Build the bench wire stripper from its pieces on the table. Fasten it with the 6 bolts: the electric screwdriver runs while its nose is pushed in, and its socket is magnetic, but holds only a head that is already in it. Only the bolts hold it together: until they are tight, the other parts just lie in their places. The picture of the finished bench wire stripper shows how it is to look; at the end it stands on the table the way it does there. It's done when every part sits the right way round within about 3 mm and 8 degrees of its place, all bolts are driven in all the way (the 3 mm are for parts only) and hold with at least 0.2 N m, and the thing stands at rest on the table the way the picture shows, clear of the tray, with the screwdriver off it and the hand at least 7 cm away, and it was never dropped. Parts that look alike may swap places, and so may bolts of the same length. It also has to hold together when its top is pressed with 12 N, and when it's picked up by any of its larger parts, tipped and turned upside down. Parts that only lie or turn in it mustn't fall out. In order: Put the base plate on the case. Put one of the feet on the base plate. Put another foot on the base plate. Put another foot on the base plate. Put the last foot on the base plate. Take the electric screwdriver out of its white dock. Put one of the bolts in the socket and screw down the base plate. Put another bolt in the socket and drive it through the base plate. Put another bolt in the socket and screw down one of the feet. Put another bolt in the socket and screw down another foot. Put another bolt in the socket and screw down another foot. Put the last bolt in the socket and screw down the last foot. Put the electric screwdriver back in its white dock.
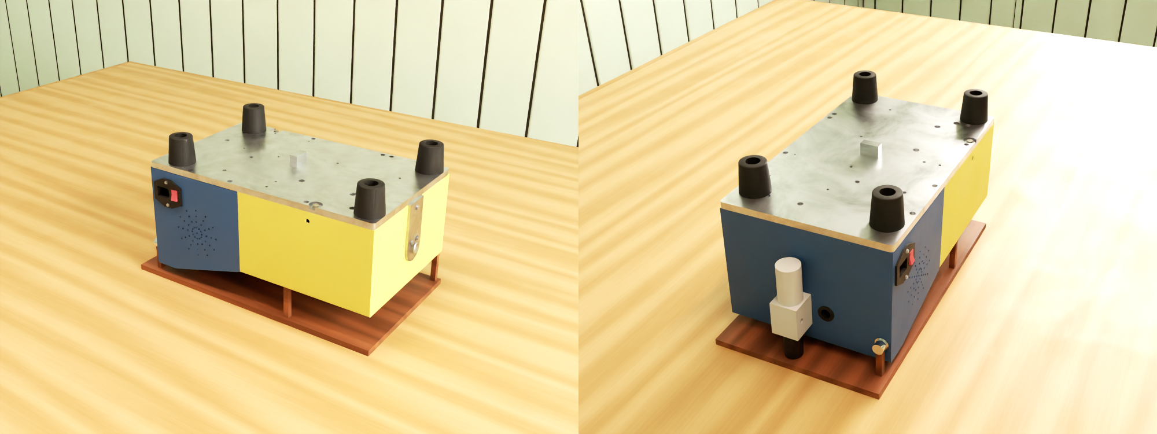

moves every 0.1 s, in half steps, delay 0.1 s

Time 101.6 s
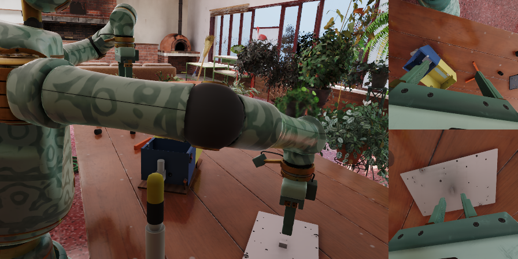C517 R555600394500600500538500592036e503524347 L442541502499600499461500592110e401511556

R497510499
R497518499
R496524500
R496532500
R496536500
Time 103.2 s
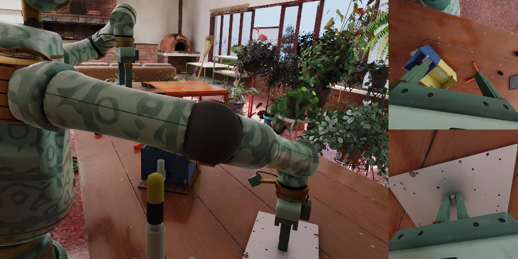C517 R554613394500600500538500592008e503531349 L442541502499600499461500592110e401511556

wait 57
R500492500
R498484501
R499472503500502500500
R497460504500506500500
R496452509502514499500
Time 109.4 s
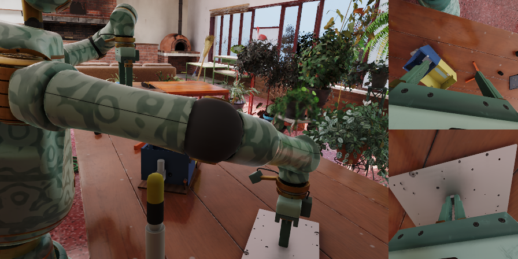C517 R554610394500600499539501592008e503530349 L442540502499600500461500592110e401511556

R491452514502524499500
R486460521500536500500
R484466526500546500500
R483470532500552500500
R483470533502554499500
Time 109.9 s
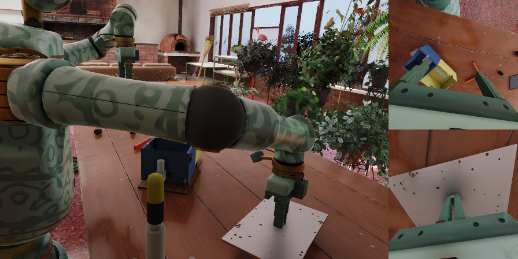C517 R552600399500600500566500575008e504525348 L442541502499600499461500592110e401511556

R483472533502554499500
R483472533502554499500
R481472532500554500500
R482472530500554500500
R482472530500552500500
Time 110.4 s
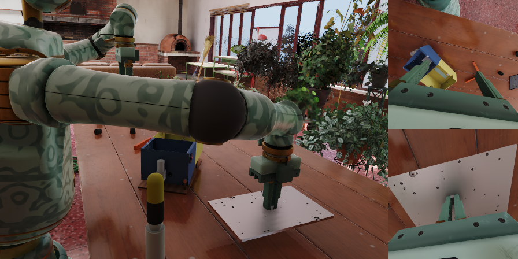C517 R548594407500600500594500533008e504523350 L442541502499600500461500592110e401511556

R482472530500552500500
R483470532500554500500
R483470532501554497500
R483472532502552499500
R482472530500552500500
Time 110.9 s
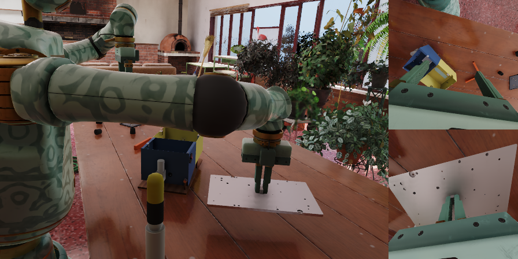C517 R543588416500600501598500479008e505522355 L442541502499600500461500592110e401511556

R482472530500554500500
R483472532500554500500
R483472532502554499500
R483470532502554499500
R480472531500554500500
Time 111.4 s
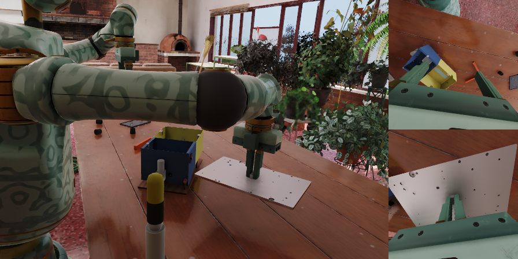C517 R539582424500600501578500438008e506521358 L442541502499600500461500592110e401511556

R480472531500554500500
R483472532500554500500
R483472532500554500500
R482472530500554500500
R482472530502552499500
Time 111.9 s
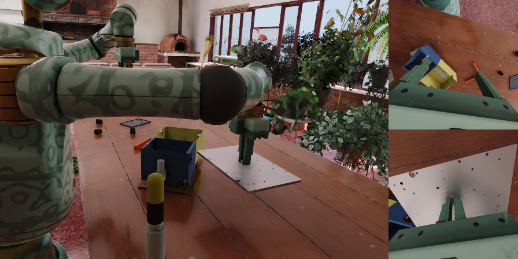C517 R535576432500600500537500407008e506520364 L442541502499600500461500592110e401511556

R483472532502552499500
R482474530500552500500
R482474527500548500500
R485478523500540500500
R490482516500528500500
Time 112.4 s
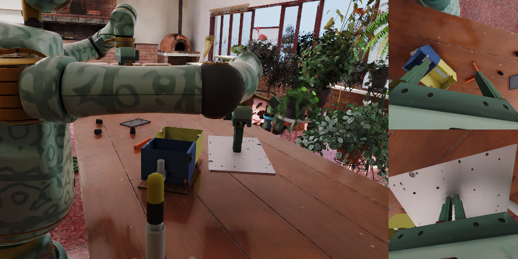C517 R531571439500600501491501400008e507519370 L442541502499600499461500592110e401511556

R491488509500518500500
R496490505
hold
R499494498500500500500
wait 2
B499502500
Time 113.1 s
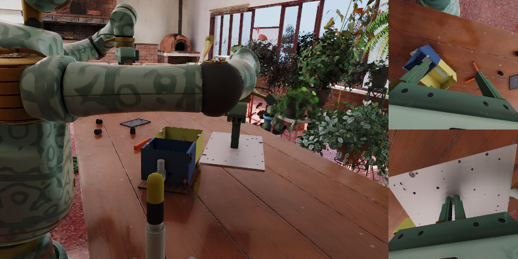C517 R530569441500600500479500402008e507518372 L442541502499600499461500592110e401511556

B498508500
R496494502500502500500 B496516500
B493524500
B490531500
R496492500 B489538500
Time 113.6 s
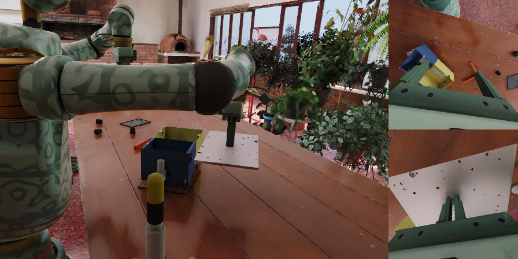C517 R526570446499600501479500402008e503518378 L438541507499600500461500592110e397511561

R497492499 B488543500
B486548500
B485551500
B485552500
B485552500
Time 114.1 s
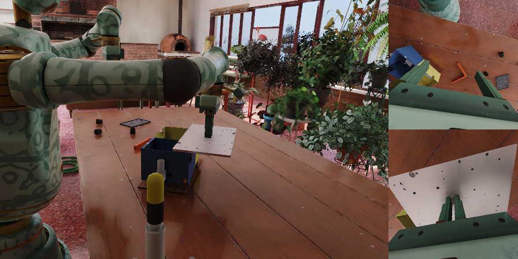C517 R511569465499600500479500402008e488518396 L423541525499600500461500592110e382511580

B485551500
B486549500
B487545500
B488540500
B490533500
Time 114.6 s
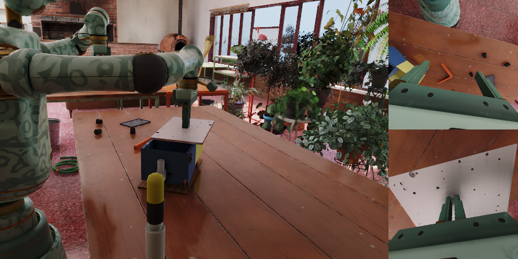C517 R494569486500600500479500402008e471518417 L406541547499600499461500592110e365511601

B493526500
B495519500
B497511500
hold
hold
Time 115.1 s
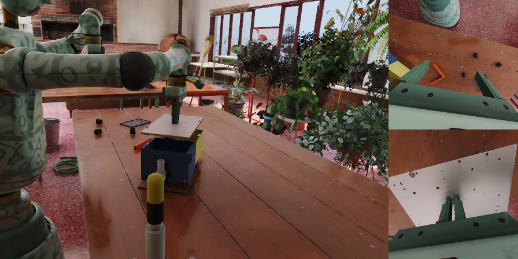C517 R485569496500600500479500402008e463518427 L398541557500600499461500592110e357511611

hold
hold
hold
hold
hold
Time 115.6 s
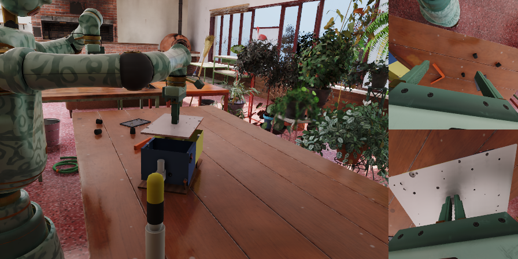C517 R486569496499600500479500402008e463518427 L398541557499600499461500592110e357511611

hold
hold
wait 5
R497498499 L497500499500498500460
R499506498 L497504504498492501460
R501518497 L497508506496484502460
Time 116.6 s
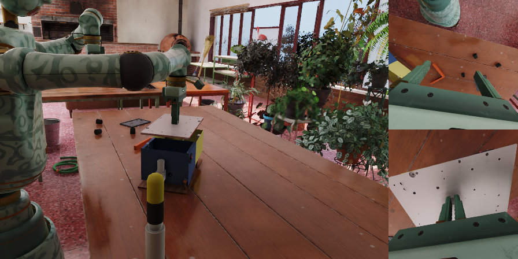C517 R486570496499600500479500402008e463518427 L398541557499600499460500592089e357511611

R501526497 L497514511495472503478
R501528497502498499500 L497522515495460503500
R501522497 L497528520494450505500
R499514498 L496530522492444506500
L494530523491442509500
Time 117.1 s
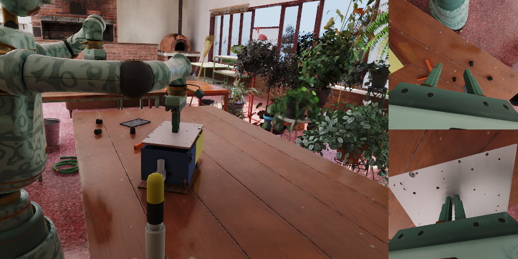C517 R486577495500600501480501402008e463523426 L398546561497600493432502574052e353516612

L492530524491442509500
L494530523494444510500
L494530523495444512500
L494530523494444514500
L494532523494444514500
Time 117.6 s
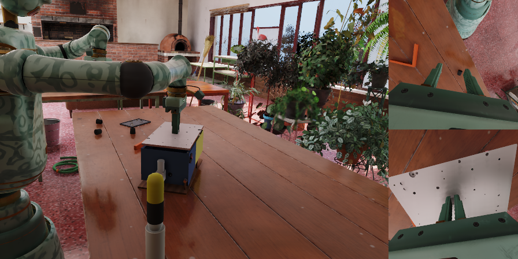C517 R486578495500600501479501402008e463523426 L397555567493598484404498530052e344522614

L496530522494444514500
L496530522497444515500
L494530523498444517500
L494530523496444518500
L494530523496444518500
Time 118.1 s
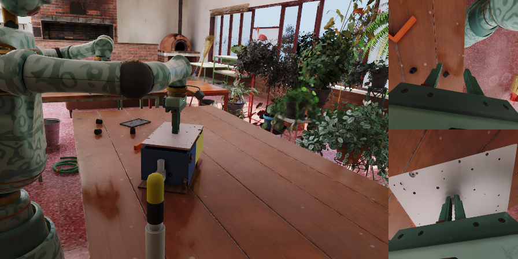C517 R486578495500600501479501402008e463523426 L396564574488596473405481474052e336527614

L493530522497446520500
L493530522498446522500
L496530522499446523500
L497530524499446525500
L494530523499448525500
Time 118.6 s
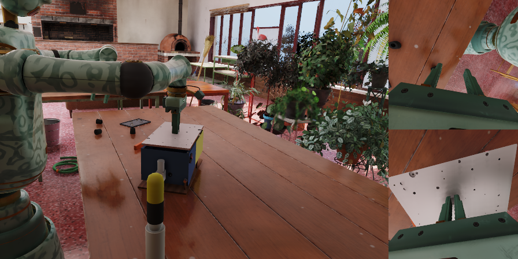C517 R486578495500600501479501402008e463523426 L395571579485592465431465437052e333529613

L494530523501448524500
L496528522502448526500
L496528522500448527500
L496530522500450527500
L494530523501450529500
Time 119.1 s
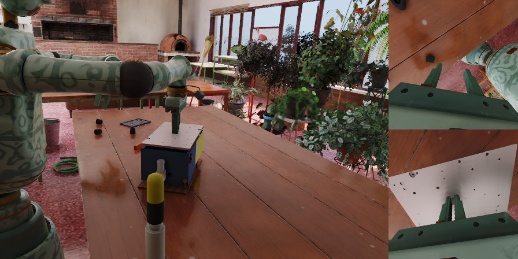C517 R486578495500600501479501402008e463523426 L394580585482588457477453415052e332531613

L496530522502450530500
L496530522503450532500
L494530523503452532500
L494530523503452532500
L494530523502452535500
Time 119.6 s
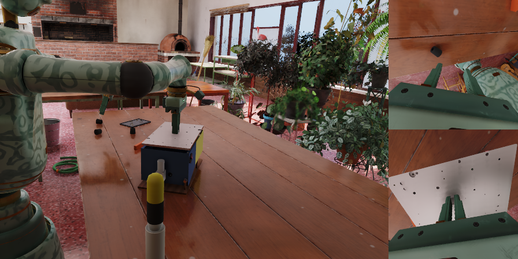C517 R486578495500600501479501402008e463523426 L393588592478583449530456416052e333534613

L494530523503454537500
L496528522505454536500
L496528522505456536500
L494530523505456536500
L495530521506458537500
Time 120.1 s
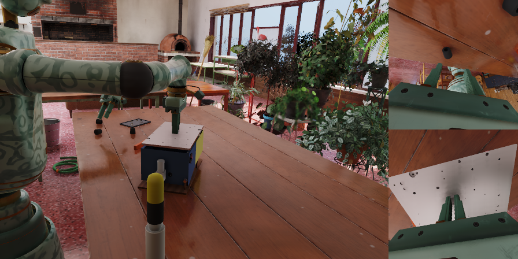C517 R486578495500600501479501402008e463523426 L392596598475577441574476437052e337538612

L495530516504464534500
L495526507505472527500
L492524502504480521500
L492518497503488510500
L495512496502496504500
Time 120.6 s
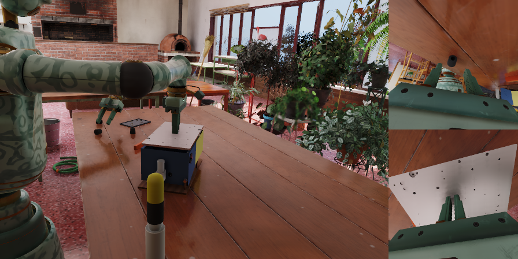C517 R486578495500600501479501402008e463523426 L391603601473572436592499460052e341543611

hold
L499500498500500500500
hold
hold
hold
hold
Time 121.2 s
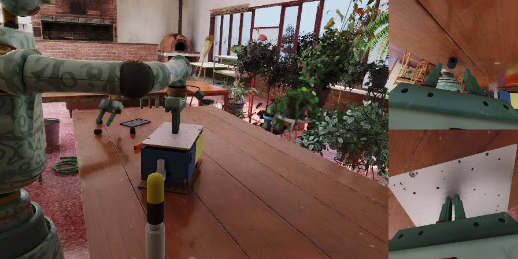C517 R486578495500600501479501402008e463523426 L391604600473572436592500461052e341543611

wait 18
R499496498
R499500498499502498500
R497502499
R497502499
R497502499
hold
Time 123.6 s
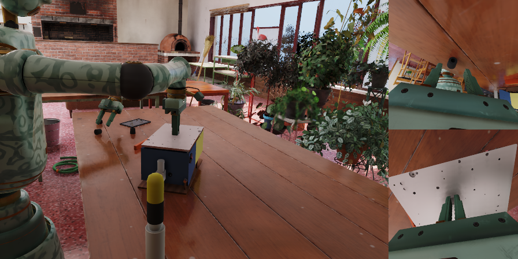C517 R486579495500600501479501402008e463524426 L391604600473572436592500461052e341543611

R497500499
R497500499
R499500498
R499500498
R499500498
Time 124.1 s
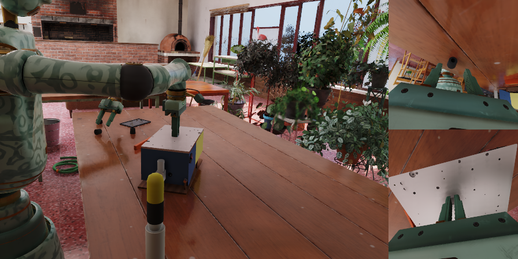C517 R486581495500600501479501402008e463525426 L391604600473572436592500461052e341543611

R497502499
R499494498
hold
hold
hold
hold
hold
hold
hold
hold
hold
hold
R498494501500500500500
hold
hold
R499494498
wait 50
L497500499
L495502496
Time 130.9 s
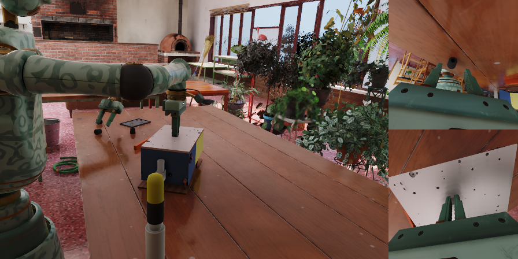C517 R486581495500600501479501402008e463525426 L391604600473572436592500461052e341543611

L494508492500502500500
L492512488
L490518485500502500500
L488522481
L489522479
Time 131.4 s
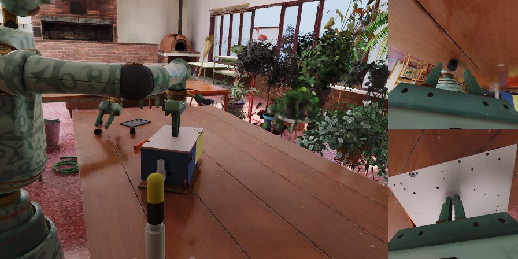C517 R486581495500600501479501402008e463525426 L389608598472572436591500459052e339545610

L490520480
L492516484
L494510489
L497504495
hold
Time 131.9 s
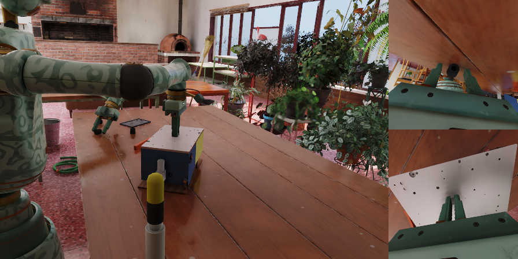C517 R486581495500600501479501402008e463525426 L387612594472572436591500459052e338547610

hold
L497500499500500500460
L497500499500500500460
L499498498500500500460
hold
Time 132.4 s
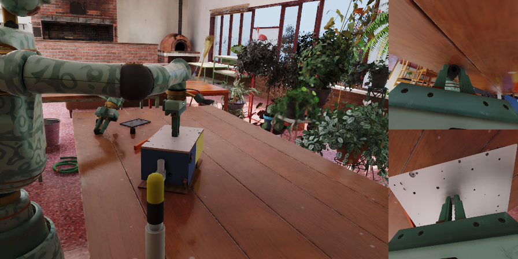C517 R486581495500600501479501402008e463525426 L387613594472572436591500459026e338547610

hold
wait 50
R497498499500500500522
hold
hold
hold
